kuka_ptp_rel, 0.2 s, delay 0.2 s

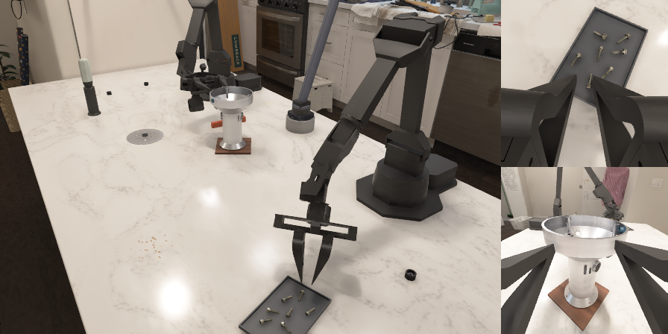R joints 39 11 130 116 68 -152, 280 -77 167, -9 99 -5, 99 10 12, 64. L joints -7 9 128 -70 24 97, 464 594 42, 48 43 -76, 67 -74 0, 17. Camera 831 974 565, -47 -73 -49, -84 54 0

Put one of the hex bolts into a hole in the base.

R: PTP_REL {A1 0.31, A2 3.95, A3 -0.56, A4 0.04, A5 -0.24, A6 0.01}
